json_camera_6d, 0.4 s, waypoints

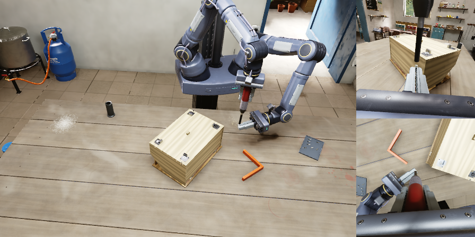R 295 -92 1138, -1 73 68, -97 -18 19, 32. L 303 41 1262, -96 28 -9, -26 -65 71, 2. Base. Camera 1033, 1 -74 -67
{"right": {"position": [0.295, -0.092, 1.138], "rotation": [-0.260, 0.655, -0.709, -0.966, -0.181, 0.187], "gripper": 0.032}, "left": {"position": [0.303, 0.041, 1.262], "rotation": [-0.139, -0.704, -0.697, -0.259, -0.653, 0.711], "gripper": 0.002}, "base": [0.000, 0.000, 0.000]}

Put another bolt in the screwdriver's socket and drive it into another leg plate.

{"right": {"position": [0.295, -0.087, 1.142], "rotation": [-0.260, 0.656, -0.709, -0.966, -0.181, 0.187], "gripper": 0.022}, "left": {"position": [0.303, 0.041, 1.262], "rotation": [-0.139, -0.704, -0.697, -0.259, -0.653, 0.711], "gripper": 0.000}, "base": [0.000, 0.000, 0.000]}
